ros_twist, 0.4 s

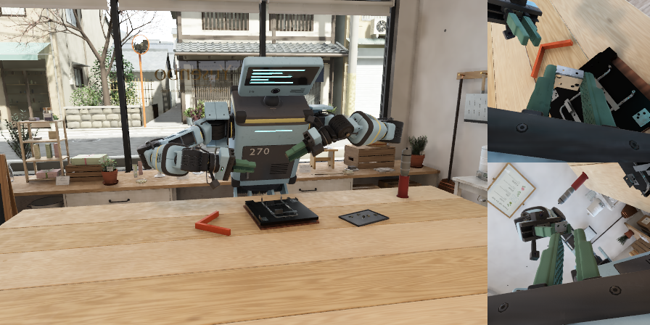R 496 -158 951, -10 98 -17, -49 -20 -85, 14. L 455 -5 978, -9 -87 -49, -66 42 -63, 29. Base. Camera 1575 -345 1201, -97 14 -21, 15 99 -1

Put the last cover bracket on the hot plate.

right_twist: {linear: {x: 0.000, y: 0.000, z: 0.000}, angular: {x: 0.00, y: 0.00, z: 0.00}}
right_gripper: {position: 0.014}
left_twist: {linear: {x: 0.004, y: -0.013, z: -0.007}, angular: {x: -0.03, y: 0.17, z: 0.08}}
left_gripper: {position: 0.001}
cmd_vel: {linear: {x: 0.000, y: 0.000}, angular: {z: 0.000}}
